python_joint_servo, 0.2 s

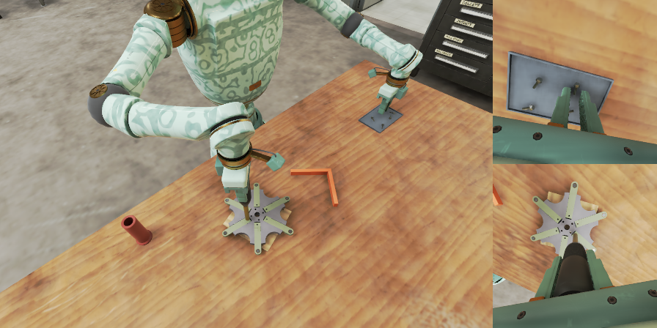R joints 85 57 -72 93 122 -115 27, 524 -349 194, 2 3 -100, 71 -70 0, 35. L joints 44 43 -37 86 90 -115 63, 510 348 23, 1 0 -100, -2 100 0, 15. Torso joints 293. Base. Camera 807 -522 712, -51 34 -79, 63 77 -7
right.servo_j([1.485, 1.003, -1.261, 1.616, 2.124, -2.015, 0.464])
right.gripper.move(0.035)
left.servo_j([0.770, 0.743, -0.651, 1.494, 1.572, -2.007, 1.093])
left.gripper.move(0.015)
torso.move(0.293)
base.move(0.000, 0.000, 0.000)

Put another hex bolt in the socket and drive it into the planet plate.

right.servo_j([1.477, 1.000, -1.262, 1.612, 2.114, -2.006, 0.459])
right.gripper.move(0.025)
left.servo_j([0.769, 0.735, -0.653, 1.480, 1.561, -1.997, 1.090])
